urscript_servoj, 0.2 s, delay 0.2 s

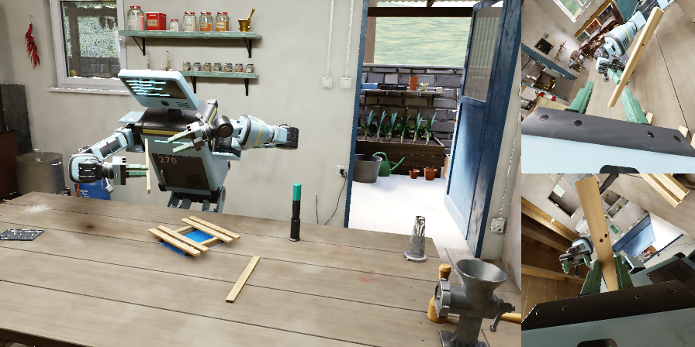R joints 105 16 -70 65 -25 77 37, 521 54 270, -52 86 -5, -40 -29 -87, 24. L joints 143 72 -94 124 -54 33 -76, 480 159 373, 40 -85 -35, -64 2 -77, 52. Torso joints 360. Base. Camera 1918 851 691, -94 -22 -26, -24 97 3
servoj([1.8262, 0.2846, -1.2172, 1.1316, -0.4343, 1.3450, 0.6522]) # right
rq_move(200) # right
servoj([2.5034, 1.2544, -1.6418, 2.1621, -0.9367, 0.5778, -1.3318]) # left
rq_move(134) # left
set_torso([0.360])
set_base([0.000, 0.000, 0.0000])

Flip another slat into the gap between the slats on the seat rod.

servoj([1.7528, 0.1798, -1.1206, 1.0789, -0.3072, 1.2423, 0.6656]) # right
rq_move(255) # right
set_base([0.000, 0.000, -0.0001])
